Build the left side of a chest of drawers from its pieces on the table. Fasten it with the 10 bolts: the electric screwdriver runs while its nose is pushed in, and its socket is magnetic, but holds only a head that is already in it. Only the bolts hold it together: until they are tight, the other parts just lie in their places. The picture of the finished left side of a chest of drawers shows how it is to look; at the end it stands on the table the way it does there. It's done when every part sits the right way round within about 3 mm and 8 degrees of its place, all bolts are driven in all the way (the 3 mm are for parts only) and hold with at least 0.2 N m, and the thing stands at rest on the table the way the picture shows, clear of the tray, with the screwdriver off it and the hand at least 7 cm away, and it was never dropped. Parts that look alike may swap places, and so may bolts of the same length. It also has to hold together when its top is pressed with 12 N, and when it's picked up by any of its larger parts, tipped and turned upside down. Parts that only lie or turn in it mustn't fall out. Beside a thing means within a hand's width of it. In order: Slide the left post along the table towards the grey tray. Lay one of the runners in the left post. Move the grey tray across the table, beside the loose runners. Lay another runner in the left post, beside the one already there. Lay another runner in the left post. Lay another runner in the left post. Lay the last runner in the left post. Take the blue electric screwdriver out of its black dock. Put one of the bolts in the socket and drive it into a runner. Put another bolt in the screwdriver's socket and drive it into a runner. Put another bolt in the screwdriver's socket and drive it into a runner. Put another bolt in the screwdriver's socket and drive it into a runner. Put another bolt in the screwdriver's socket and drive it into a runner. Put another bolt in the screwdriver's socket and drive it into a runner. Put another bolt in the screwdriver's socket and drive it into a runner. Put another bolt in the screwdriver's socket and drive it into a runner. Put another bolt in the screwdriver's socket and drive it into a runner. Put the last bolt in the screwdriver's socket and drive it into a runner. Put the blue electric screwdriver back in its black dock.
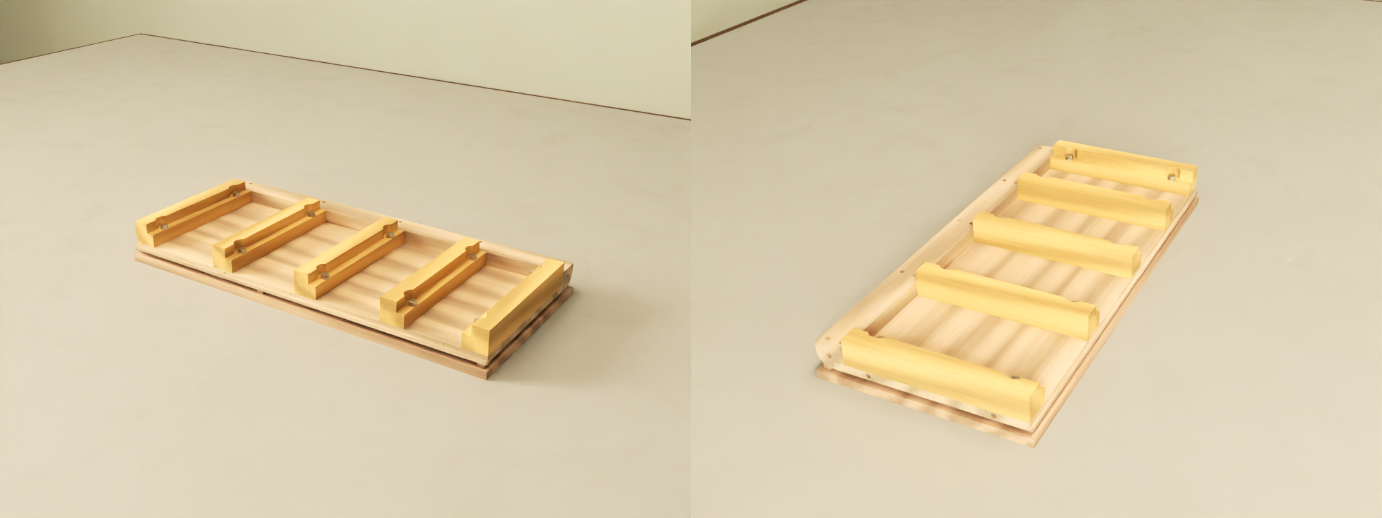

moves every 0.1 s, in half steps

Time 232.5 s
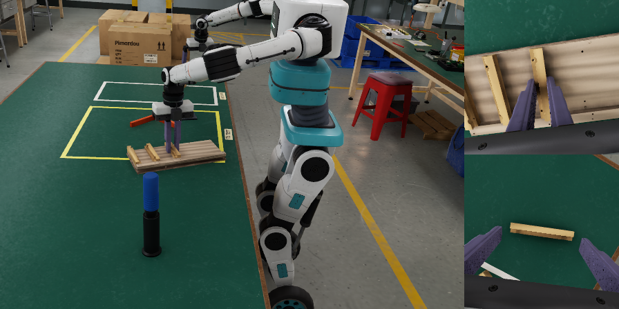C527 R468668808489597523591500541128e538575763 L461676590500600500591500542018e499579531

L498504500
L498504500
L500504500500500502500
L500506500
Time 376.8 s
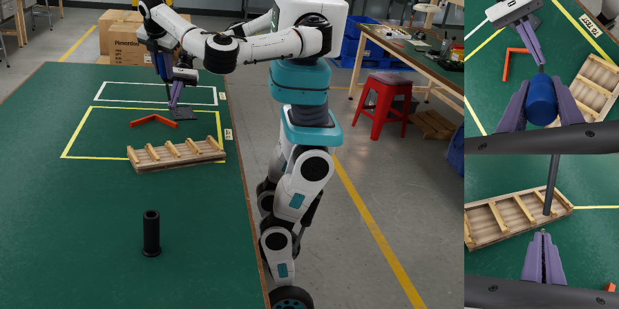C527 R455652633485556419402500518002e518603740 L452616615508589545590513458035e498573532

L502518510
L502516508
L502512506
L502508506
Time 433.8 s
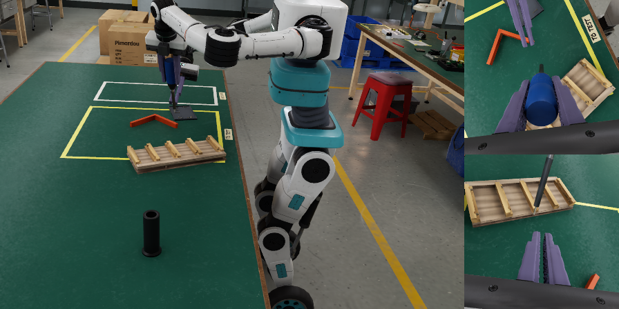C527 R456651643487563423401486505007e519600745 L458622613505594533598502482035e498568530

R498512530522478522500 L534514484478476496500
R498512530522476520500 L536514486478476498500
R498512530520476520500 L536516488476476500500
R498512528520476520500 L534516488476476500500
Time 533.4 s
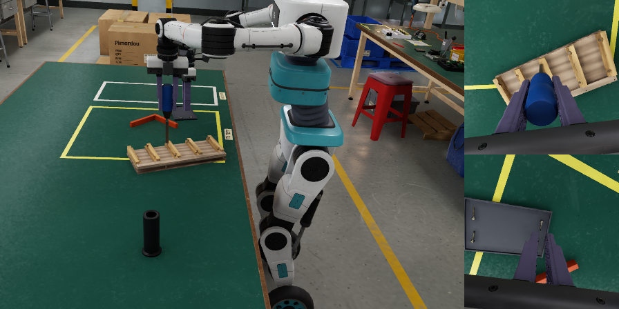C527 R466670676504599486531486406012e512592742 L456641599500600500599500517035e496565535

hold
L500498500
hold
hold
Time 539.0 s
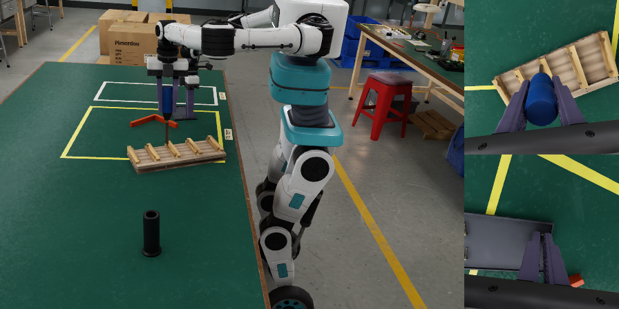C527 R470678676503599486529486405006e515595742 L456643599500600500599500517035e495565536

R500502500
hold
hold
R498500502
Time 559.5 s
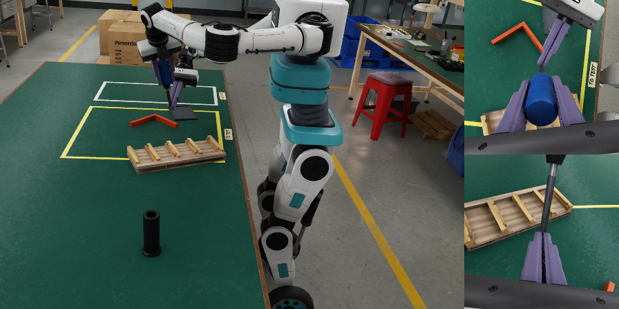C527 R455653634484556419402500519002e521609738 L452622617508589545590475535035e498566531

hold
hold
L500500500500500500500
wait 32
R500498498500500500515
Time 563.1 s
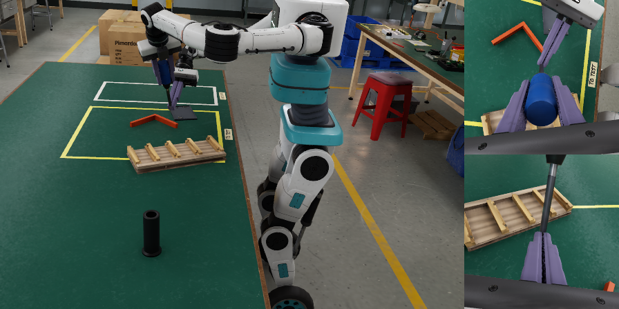C527 R455653634484556419402500519002e521609738 L452622617508589545590475535035e498566531

R500498498500500500510
hold
hold
hold
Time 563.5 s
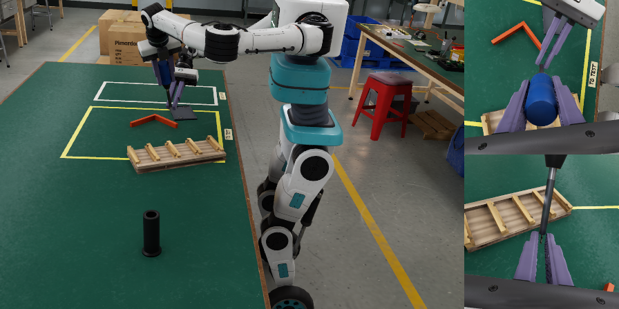C527 R455652633484556419402500519012e521609738 L452623617508589545590475535035e498566531

R502504502
R502502502
R502498508 L500490498
R504492514 L498482492
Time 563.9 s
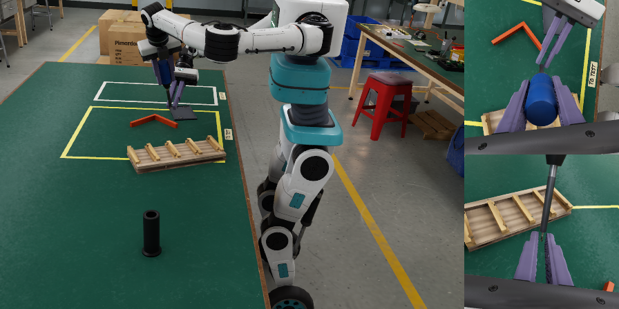C527 R455652634484556419402500519012e521609738 L452622617508589545590475535035e498566531

R506492528504504494500 L496482470494502502500
R508496538508510484500 L494488444486506504500
R508502540512514478500 L494500422480510508500
R508510536516518474500 L492512408474514510500
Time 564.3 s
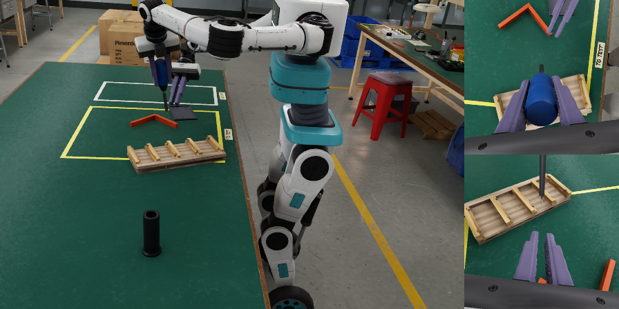C527 R457652642485563424405511528012e523605743 L451621603505594534593483532035e500563528

R508514532518520474500 L493520402472516508500
R508514532518520474500 L493520400470516508500
R506516532518520474500 L493522400470516508500
R506514532518522474500 L493522404470514508500
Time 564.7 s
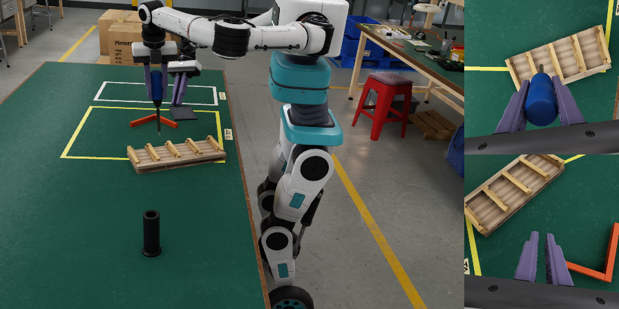C527 R458655649488576436414524545012e521600744 L449626581502599511597496522035e503561523

R506514532518524476500 L496528422476512506500
R508514532518524478500 L496532448484510504500e508500490
R508514534518524478500 L498526474492504502500
R506514534518524478500 L500516492
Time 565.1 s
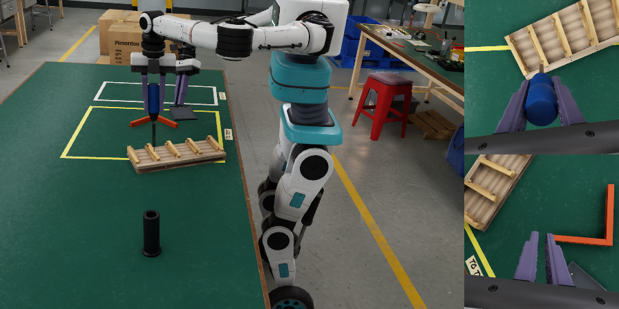C527 R460658657491585448429531563012e519597745 L449632571499600500598501517035e505561521

R506514534518524480500 L500508500
R506514534520526482500
R508512534520528482500
R510514534520528482500
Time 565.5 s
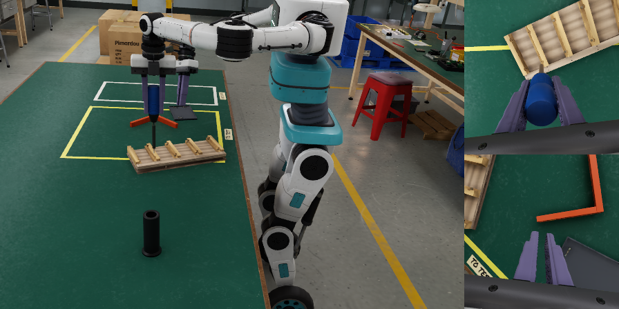C527 R462661664495593463449530580012e517595744 L448633571499600501598500518035e505562521

R508512534520526484500
R506512534520528486500
R506514534520528488500
R508514534520528488500
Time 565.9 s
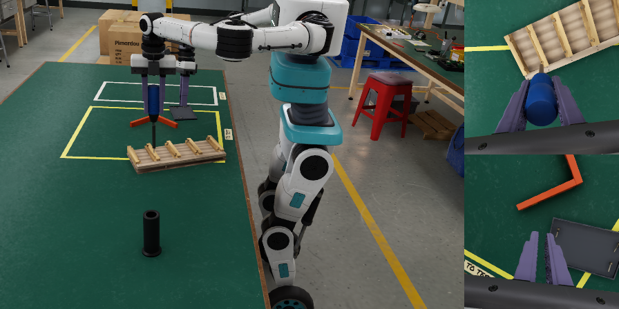C527 R464664672499597478470521593012e515594742 L448633571499600501598501518035e505562521

R508520530518524488500
R508528524514520490500
R504528514510512494500
R502520504
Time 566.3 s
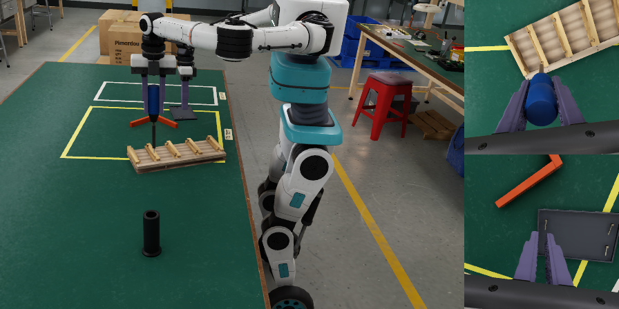C527 R465669676503599487483514598012e513595740 L448633571499600501598501518035e505562521

R500510500
R500504500
hold
hold
hold
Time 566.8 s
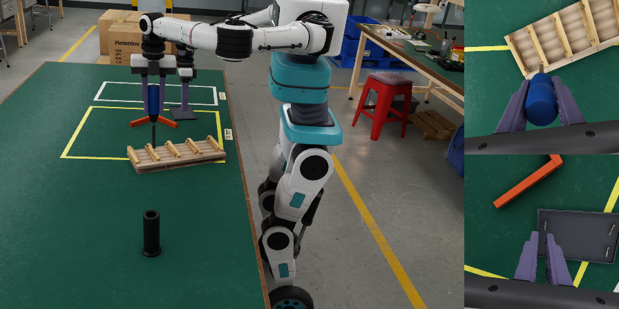C527 R465670676503599487483514598012e513595740 L448633571499600501598501518035e505562521

hold
hold
hold
hold
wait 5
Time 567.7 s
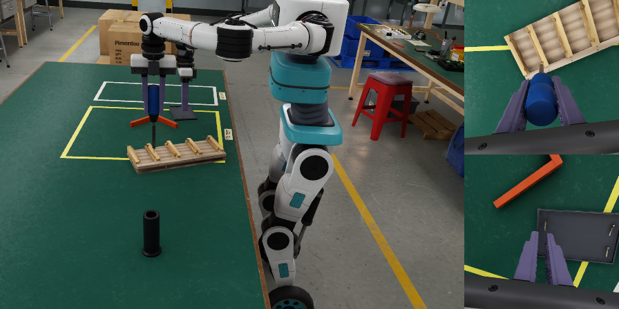C527 R465670676503599487483514598012e513595740 L448633571499600501598500518035e505562521

hold
hold
hold
hold
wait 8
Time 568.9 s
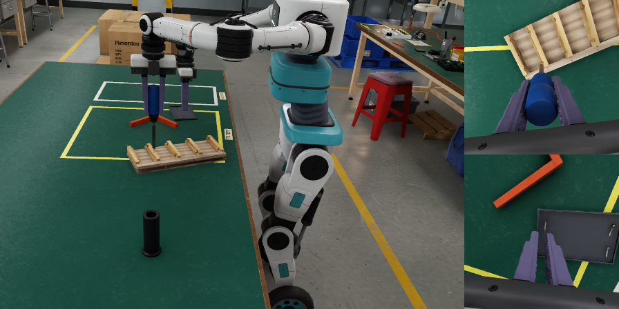C527 R465670676503599487483514598012e513595740 L448633571499600501598501518035e505562521

hold
hold
hold
hold
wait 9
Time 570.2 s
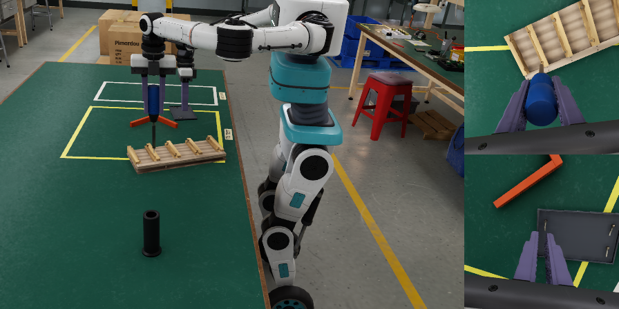C527 R465670676503599487483514598012e513595740 L448633571499600501598501518035e505562521

hold
hold
hold
hold
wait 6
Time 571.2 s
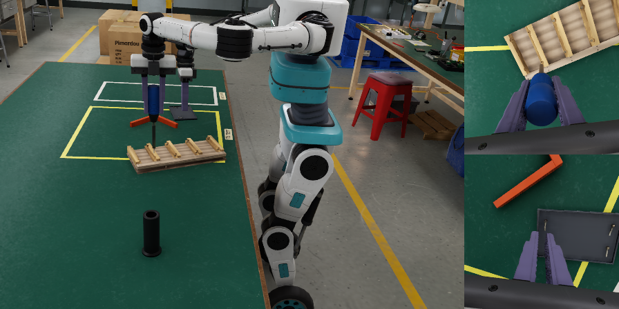C527 R465670676503599487483514598012e513595740 L448633571499600501598501518035e505562521

hold
hold
hold
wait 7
L500500500
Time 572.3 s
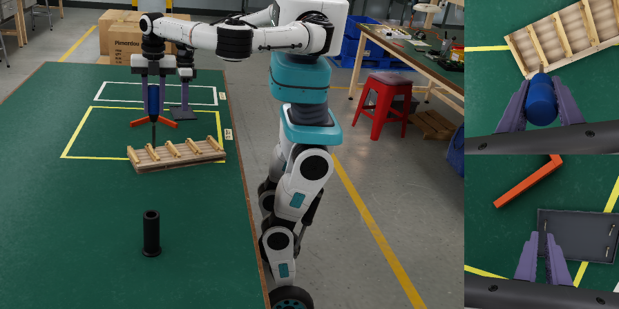C527 R465670676503599487483514598012e513595740 L448633571499600501598501518035e505562521

L502508502
L502514502
L502516502
L502516502
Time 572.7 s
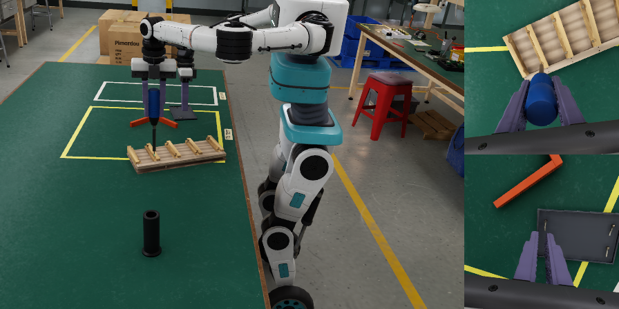C527 R465670676503599487483514598012e513595740 L449637571499600501598501518035e505563521

L500512502
L500508502
L500504500
L500504500
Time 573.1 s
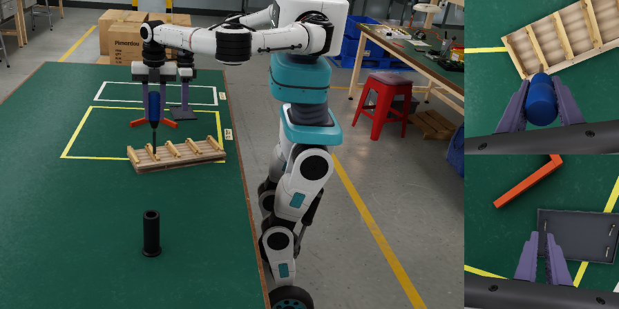C527 R465670676503599487483514598012e513595740 L449639572499600501598500518035e505564521

L500504500
L500504500
L502506500
L500510500
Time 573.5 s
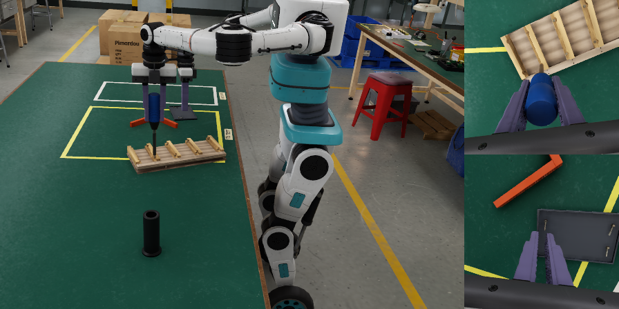C527 R465670676503599487483514598012e513595740 L449640572499600500598501518035e505564521

L500508500
L500504500
hold
hold
L502498500
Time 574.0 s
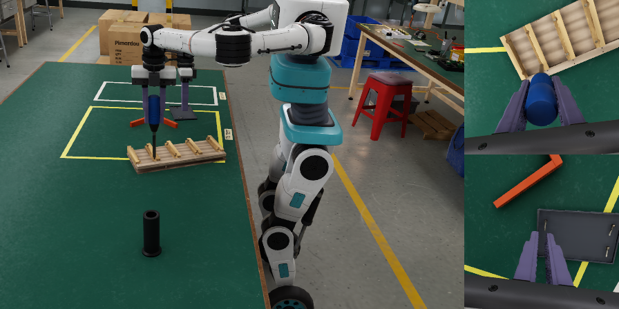C527 R465670676503599487483514598012e513595740 L449642571499600501598501518035e505565521

hold
hold
hold
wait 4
L500498500498500498500
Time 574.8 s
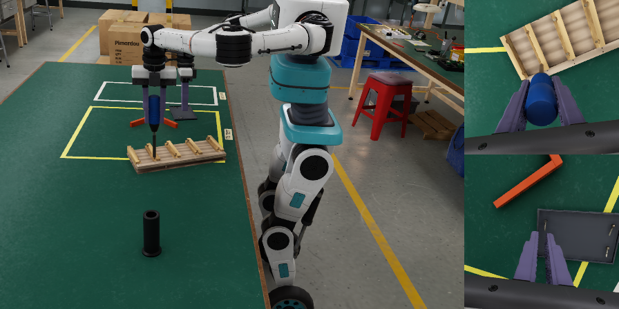C527 R465670676503599487483514598012e513595740 L449642571499600501598501518035e505565521

hold
hold
hold
hold
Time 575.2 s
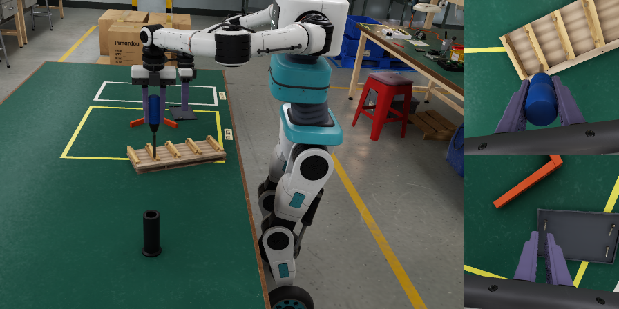C527 R465670676503599487483514598012e513595740 L449642571500600500598500518035e505565521

hold
hold
hold
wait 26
R498504500 L502502502
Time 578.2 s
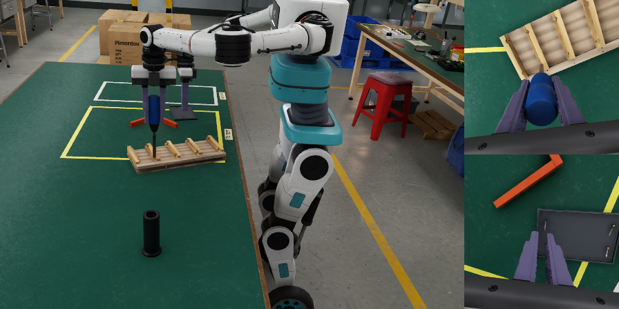C527 R465670676503599487483514598012e513595740 L449642571500600500598500518035e505565521

R494508500500498500500 L502506502
R488518496500496500500 L502508500
R484524494500496500500 L502512500
R486524496 L502514500
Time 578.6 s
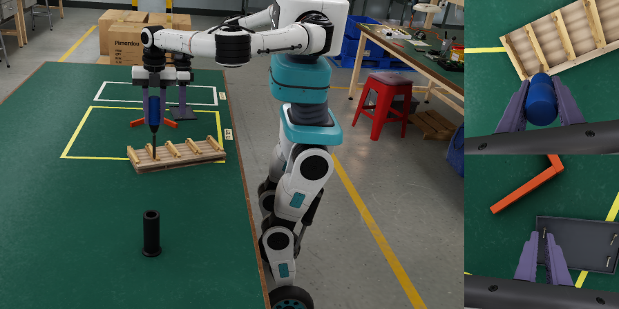C527 R462674675503599487481514597012e512597737 L449643572499600500598501518035e504566522

R490520498500498502500 L502512500
R494516498
R498514500
R500510502 L502510498
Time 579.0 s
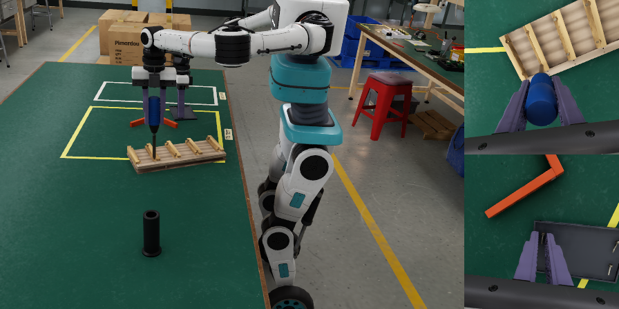C527 R461677675503599487480513597012e511598736 L449643572499600499598501518035e504566522

R500506502
hold
L502510498
R498500500500500500488
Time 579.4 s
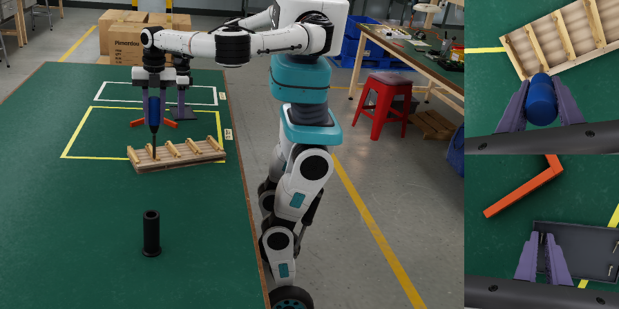C527 R461678675503599487480513597012e512598736 L449643572499600500598501518035e504566522

hold
hold
L502510498
hold
